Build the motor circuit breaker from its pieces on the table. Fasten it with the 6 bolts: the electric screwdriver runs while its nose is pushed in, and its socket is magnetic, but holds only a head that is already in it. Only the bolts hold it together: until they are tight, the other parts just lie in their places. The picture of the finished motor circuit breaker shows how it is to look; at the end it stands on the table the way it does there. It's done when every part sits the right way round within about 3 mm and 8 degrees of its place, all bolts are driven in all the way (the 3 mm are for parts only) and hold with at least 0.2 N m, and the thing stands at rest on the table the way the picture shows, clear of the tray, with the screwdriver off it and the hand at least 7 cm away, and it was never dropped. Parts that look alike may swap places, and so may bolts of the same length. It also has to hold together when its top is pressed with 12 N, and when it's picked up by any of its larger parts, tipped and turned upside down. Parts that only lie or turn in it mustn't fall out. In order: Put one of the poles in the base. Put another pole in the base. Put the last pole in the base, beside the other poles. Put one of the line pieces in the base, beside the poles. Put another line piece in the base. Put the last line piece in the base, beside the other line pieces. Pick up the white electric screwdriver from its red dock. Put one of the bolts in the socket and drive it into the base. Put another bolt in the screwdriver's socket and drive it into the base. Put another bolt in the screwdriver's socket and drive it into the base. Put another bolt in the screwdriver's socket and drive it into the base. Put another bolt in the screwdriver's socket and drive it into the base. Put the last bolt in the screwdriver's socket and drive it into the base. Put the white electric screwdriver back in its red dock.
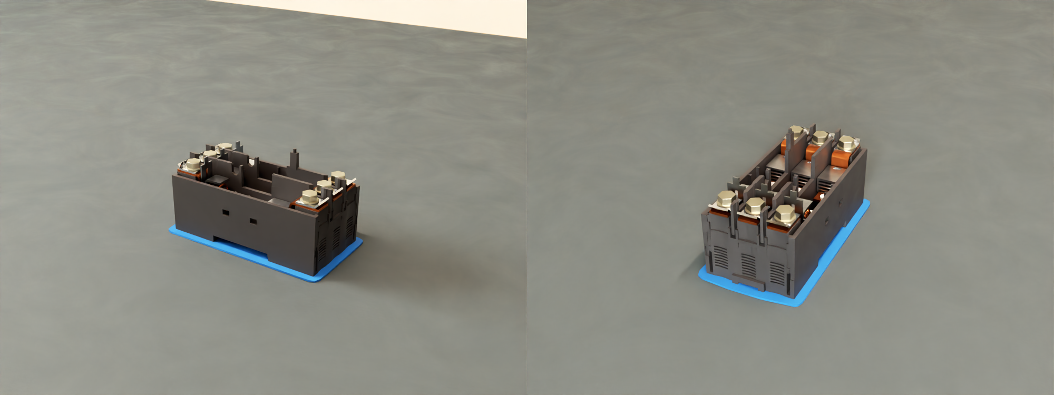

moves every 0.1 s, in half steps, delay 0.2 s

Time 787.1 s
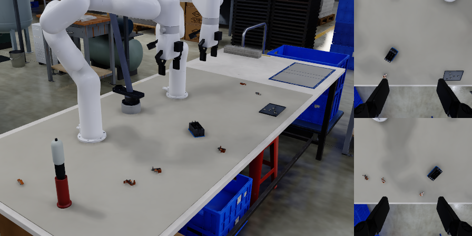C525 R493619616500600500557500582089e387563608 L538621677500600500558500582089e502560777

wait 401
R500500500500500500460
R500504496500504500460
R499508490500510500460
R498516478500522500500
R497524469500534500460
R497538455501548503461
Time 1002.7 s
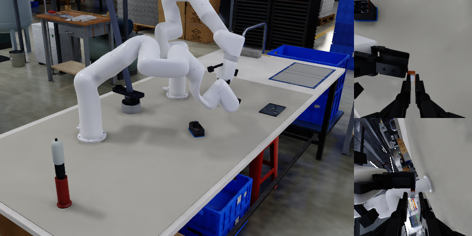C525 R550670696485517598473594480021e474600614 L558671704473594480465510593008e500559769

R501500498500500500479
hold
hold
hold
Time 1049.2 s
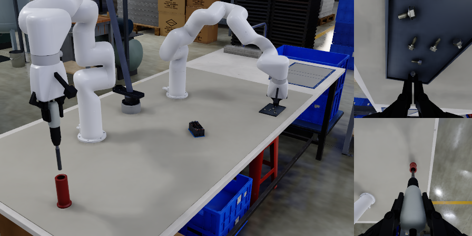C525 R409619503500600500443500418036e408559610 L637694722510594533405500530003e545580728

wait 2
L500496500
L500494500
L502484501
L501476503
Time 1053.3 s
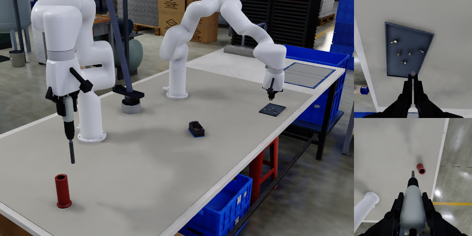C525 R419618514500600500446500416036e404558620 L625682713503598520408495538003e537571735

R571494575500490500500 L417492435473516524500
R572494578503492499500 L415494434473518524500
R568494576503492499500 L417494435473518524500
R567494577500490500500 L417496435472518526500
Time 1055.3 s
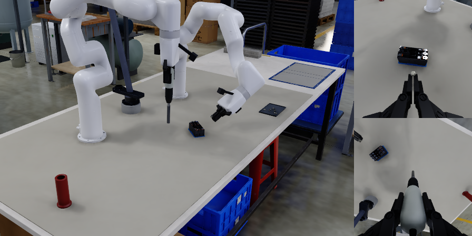C525 R496619597499600500476500403036e397560637 L546685650426557465457499590003e541576729

R568512576500492500500
R568510576501492498500
R569510574501492498500
R571510575500490500500
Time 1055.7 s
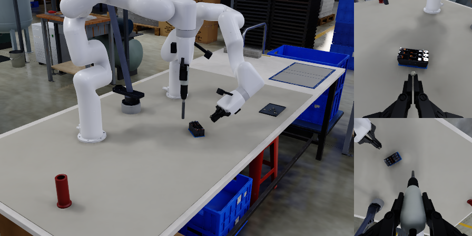C525 R511622614499600500483500401036e406558632 L545685649425556465458500591003e541576729

R567510573500490500500
R568512571501492498500
R565512569501492498500
R559510564500492500500
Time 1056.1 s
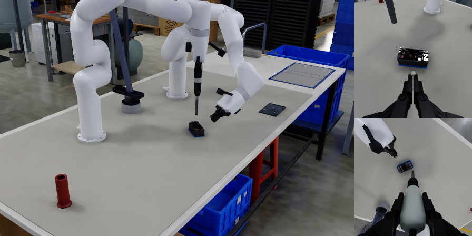C525 R526625630499600500490500401036e419559625 L545685649425556465458500591003e541576729

R548508553500494500500
R535508540501496498500
R526506528501496498500
R516502518
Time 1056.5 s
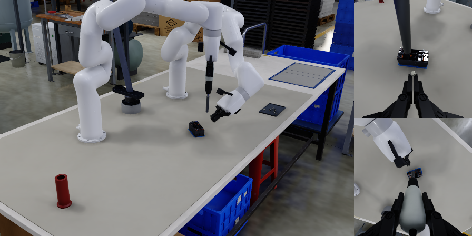C525 R538627643499600500495500400036e434563621 L545685649425556465458500591003e541576729

hold
R502498501
hold
hold
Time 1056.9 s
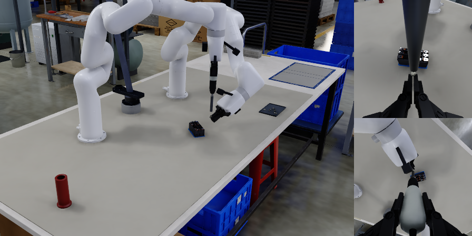C525 R542628647500600500497500400036e439565620 L545685649425556465458500591003e541576729

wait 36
R500500500
R500502500
R500506500
R501508498
R501510498
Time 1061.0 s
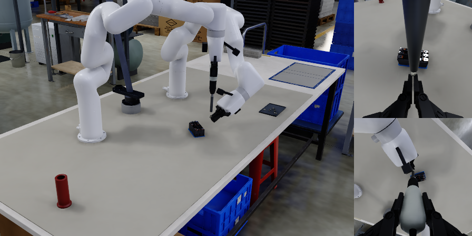C525 R542629647500600500497500400036e438565620 L545685649425556465458500591003e541576729

R499510497
R498510499
R500508500 L500498500
R502506501
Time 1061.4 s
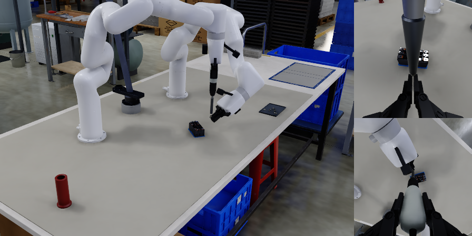C525 R542631647500600500497500400036e439565620 L545685649425556465458500591003e541576729

R500504500
R498504499
hold
R500502500
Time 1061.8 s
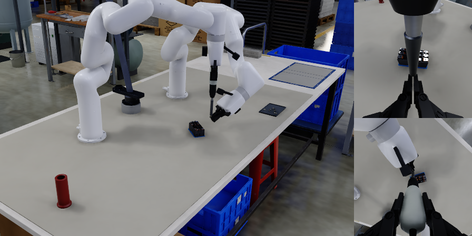C525 R542633647500600500497500400036e439565620 L545685649425556465458500591003e541576729

R500504500
R500498500
hold
hold
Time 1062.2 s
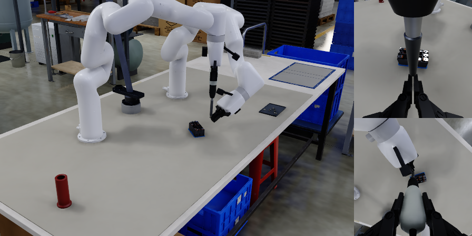C525 R542634647500600500497500400036e439565620 L545685649425557465458500591003e541576729

hold
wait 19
R500498500500502500500
R500500500500508500500
R500500500500520500500
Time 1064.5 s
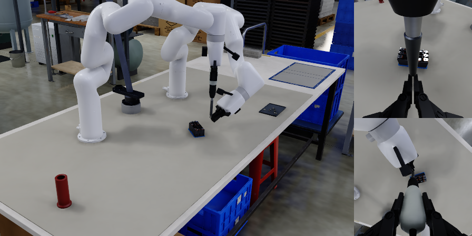C525 R542633647500600500496500400036e439565620 L545685649425557465458500591003e541576729

R499500502500530500500
R499500502500534500500
R500500500500534500500
R501498498500534500500
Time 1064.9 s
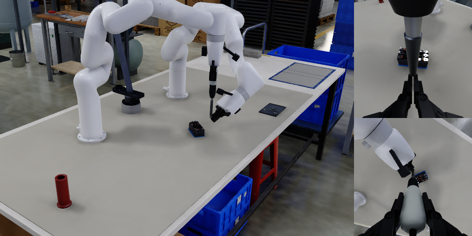C525 R542633647500600500480500402036e438565620 L545685649425557465458500591003e541576729

R500498500500534500500
R500500500500534500500
R500500500500534500500
R500500500500536500500
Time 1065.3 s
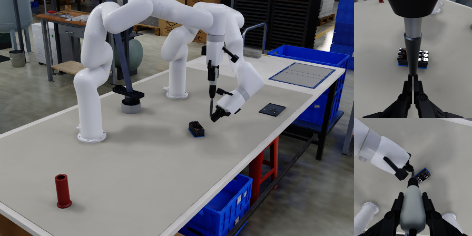C525 R542633647500600500455500411036e438565621 L545685649425557465458500591003e541576729

R500498500500536500500
R500498500500536500500
R500498500500534500500
R500500500500534500500
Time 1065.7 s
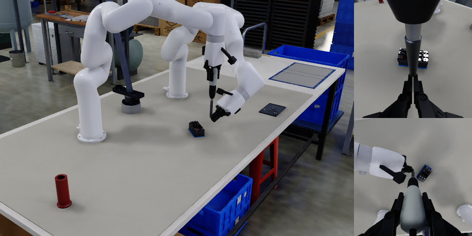C525 R542634647500600500433500426036e438565622 L545685649425556465458500591003e541576729

R500500500500534500500
R500500500500536500500
R500502500500534500500
R499500502500530500500
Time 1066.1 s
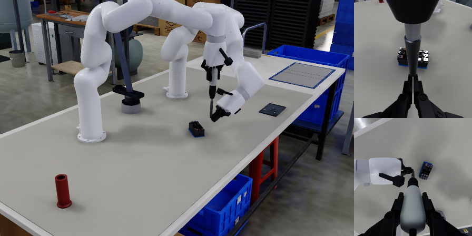C525 R542634647500600501416501446036e438564622 L545685649425557465458500591003e541576729

R500500500500524500500
R500500500500514500500
R500500500500506500500
hold
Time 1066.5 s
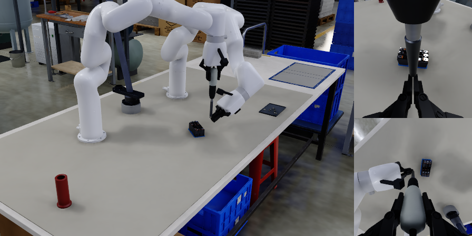C525 R542634647500600500407500464036e438564623 L545685649425557465458500591002e541576729

hold
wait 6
Re499500511
hold
hold
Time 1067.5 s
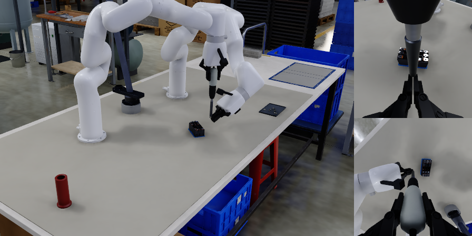C525 R542634647500600500406500466036e438564623 L545685649425557465458500591002e541576729

hold
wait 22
L500498500500500500514
L500500500500500500507
hold
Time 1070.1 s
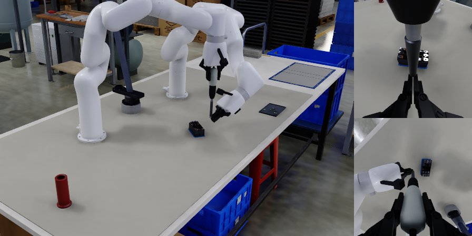C525 R542634647500600500406500466036e437564624 L545685649425557465458500591002e541576729

hold
hold
R500494500
R500492500
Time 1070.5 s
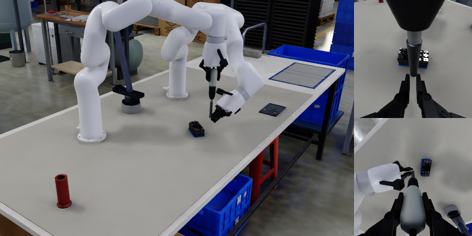C525 R542635647500600500406500466036e437564624 L545685649425557465458500591013e541576729

R497488494
R490488485
R481490472
R473494462
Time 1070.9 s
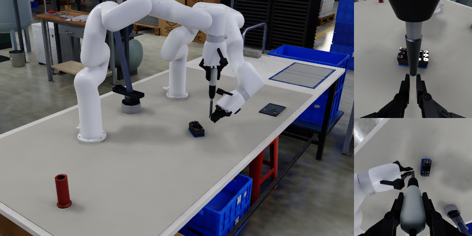C525 R541634647500600500406500465036e437564624 L545685649425557465458500591013e541576729

R469496456 L498500499499500502500
R467500455 L493498496498500504500
R473508462 L485498490496500507500
R482510470 L476498485494500511500
